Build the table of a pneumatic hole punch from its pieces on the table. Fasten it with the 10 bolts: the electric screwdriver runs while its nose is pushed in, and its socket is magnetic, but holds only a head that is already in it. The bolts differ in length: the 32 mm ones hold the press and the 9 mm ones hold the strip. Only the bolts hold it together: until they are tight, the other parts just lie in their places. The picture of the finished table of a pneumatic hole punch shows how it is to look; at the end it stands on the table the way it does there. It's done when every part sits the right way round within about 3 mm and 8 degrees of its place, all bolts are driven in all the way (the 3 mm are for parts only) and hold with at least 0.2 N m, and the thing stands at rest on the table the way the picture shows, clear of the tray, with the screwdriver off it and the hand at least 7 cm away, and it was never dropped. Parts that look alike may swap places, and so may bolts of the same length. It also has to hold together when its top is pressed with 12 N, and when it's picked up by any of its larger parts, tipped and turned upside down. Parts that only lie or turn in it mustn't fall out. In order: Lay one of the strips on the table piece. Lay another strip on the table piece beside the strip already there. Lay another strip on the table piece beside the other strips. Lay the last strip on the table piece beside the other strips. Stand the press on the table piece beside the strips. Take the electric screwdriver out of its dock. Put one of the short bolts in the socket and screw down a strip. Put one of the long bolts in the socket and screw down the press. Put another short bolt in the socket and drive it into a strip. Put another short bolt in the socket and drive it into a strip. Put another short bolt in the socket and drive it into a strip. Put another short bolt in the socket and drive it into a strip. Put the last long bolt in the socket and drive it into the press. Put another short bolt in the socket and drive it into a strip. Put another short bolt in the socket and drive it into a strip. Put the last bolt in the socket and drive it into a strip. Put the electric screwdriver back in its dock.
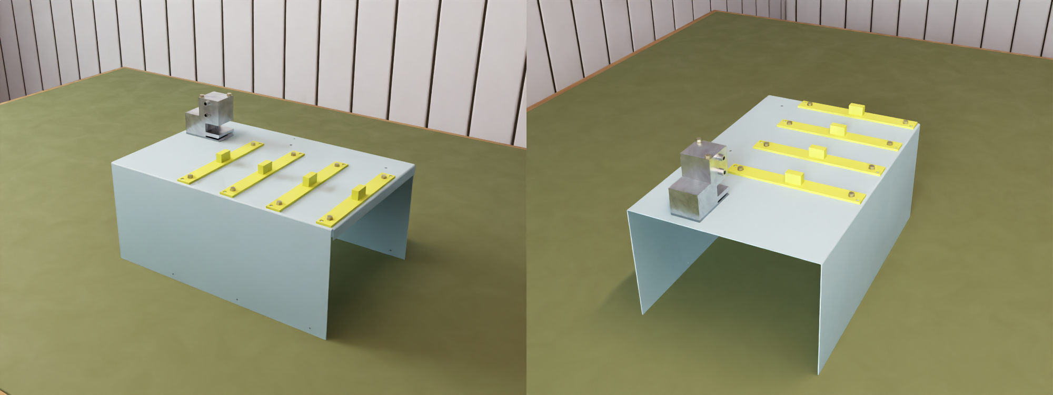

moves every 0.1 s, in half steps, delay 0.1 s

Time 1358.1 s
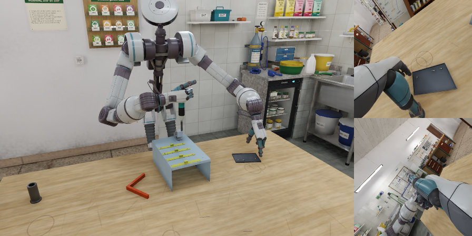C522 R519583572560499580580496440000t584618598i532550583m507549584e390636613 L616670568494598518466481592075t521507653i521377655m508445593e612612697

hold
R500508498
hold
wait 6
Re517516519
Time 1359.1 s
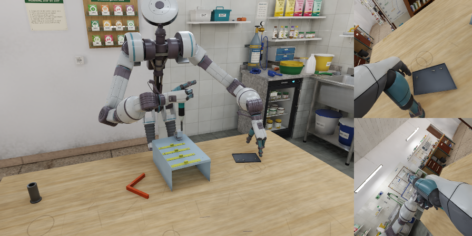C522 R519583572560500580580496440000t584618598i532550583m507549584e389636614 L616670568494598518466481592075t521507653i521377655m508445593e612612697

hold
hold
hold
hold
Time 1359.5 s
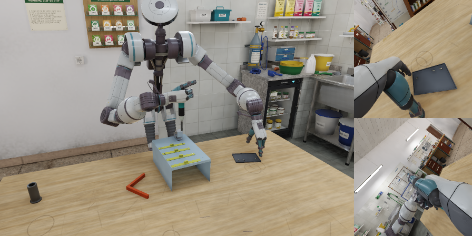C522 R519583572560500580580496440000t584618598i532550583m507549584e391637615 L616670568494598518466481592075t521507653i521377655m508445593e612612697

hold
hold
hold
hold
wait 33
